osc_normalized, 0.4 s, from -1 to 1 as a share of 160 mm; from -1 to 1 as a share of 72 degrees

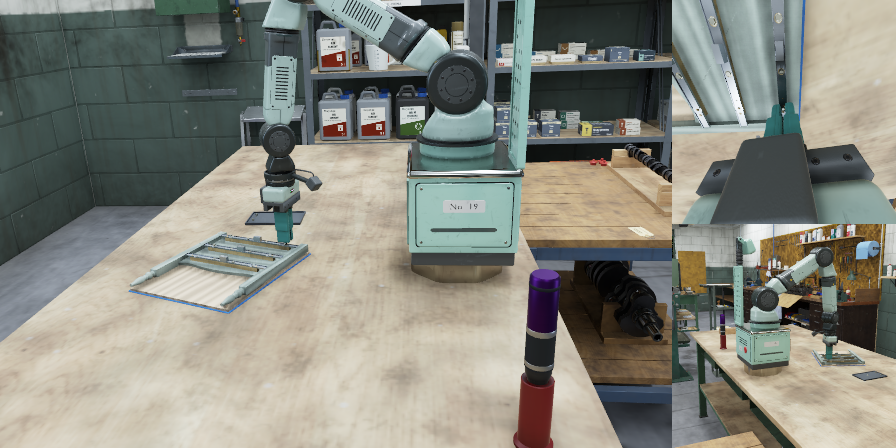R 377 -49 808, 0 0 -100, -21 -98 0, 6. Camera 81 1213 1284, 13 -93 -33, -99 -12 -5

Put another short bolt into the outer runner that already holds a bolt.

[0.000, -0.001, 0.033, 0.000, 0.000, 0.000, 0.66]
